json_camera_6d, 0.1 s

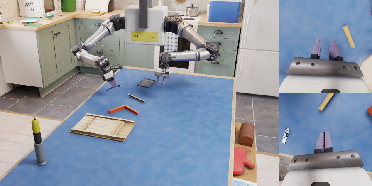R -168 -58 2048, 45 81 37, 7 38 -92, 3. L 139 -62 1998, -15 97 16, -99 -15 -4, 26. Base. Camera 877, 0 -91 -41
{"right": {"position": [-0.168, -0.058, 2.048], "rotation": [0.890, -0.443, -0.111, 0.075, 0.380, -0.922], "gripper": 0.003}, "left": {"position": [0.139, -0.062, 1.998], "rotation": [0.011, 0.165, -0.986, -0.988, -0.150, -0.036], "gripper": 0.026}, "base": [0.000, 0.000, 0.000]}

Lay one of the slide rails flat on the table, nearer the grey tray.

{"right": {"position": [-0.152, -0.064, 2.029], "rotation": [0.844, -0.418, -0.337, -0.078, 0.525, -0.848], "gripper": 0.000}, "left": {"position": [0.092, -0.080, 2.003], "rotation": [0.129, 0.104, -0.986, -0.968, -0.201, -0.148], "gripper": 0.026}, "base": [0.000, 0.000, 0.000]}
